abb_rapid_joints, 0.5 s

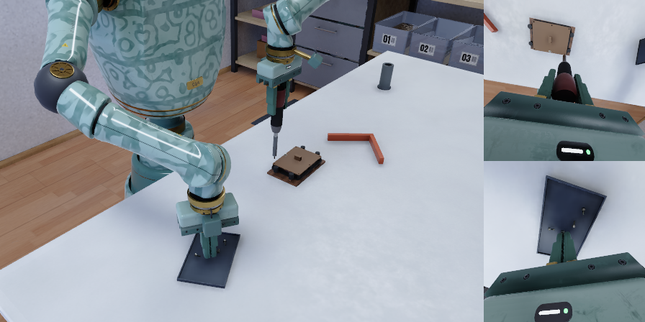R joints 71 44 -87 71 -127 82 -143, 533 -330 789, 0 0 -100, 51 86 0, 2. L joints 99 14 -101 98 -118 95 55, 432 8 951, -1 0 -100, 0 -100 0, 34. Torso joints 332. Base. Camera 1022 -780 1446, -55 62 -55, 75 67 0
T_ROB_R: MoveAbsJ [71.1,43.8,-87.4,71.3,-126.9,82.2,-143.2], vmax, fine, tool0;
T_ROB_R: g_MoveTo 1.8;
T_ROB_L: MoveAbsJ [98.7,13.5,-101.3,97.6,-117.7,94.5,55.3], vmax, fine, tool0;
T_ROB_L: g_MoveTo 34.1;
Set_torso [332.3];
Set_base [0.0,0.0,0.0];

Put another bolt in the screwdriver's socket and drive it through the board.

T_ROB_R: MoveAbsJ [69.4,46.9,-80.1,80.3,-119.3,82.7,-130.8], vmax, fine, tool0;
T_ROB_R: g_MoveTo 0.0;
T_ROB_L: MoveAbsJ [98.8,13.5,-101.2,97.6,-117.7,94.6,55.3], vmax, fine, tool0;
T_ROB_L: g_MoveTo 24.5;
Set_base [0.0,-0.2,0.0];
